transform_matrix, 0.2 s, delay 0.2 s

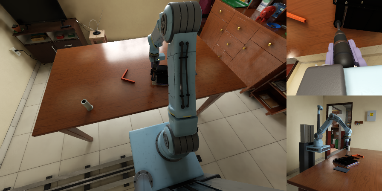R 584 -48 201, 0 0 -100, 0 -100 0, 33. Base. Camera 7 168 751, 52 -13 -84, -24 -97 0
matrix: 1.000 0.000 0.005 0.584 0.000 -1.000 -0.001 -0.048 0.005 0.001 -1.000 0.201; gripper: 0.033
base: 0.000 0.000 0.000

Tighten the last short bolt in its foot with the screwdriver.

matrix: 1.000 0.000 0.012 0.584 0.000 -1.000 0.004 -0.048 0.012 -0.003 -1.000 0.196; gripper: 0.000
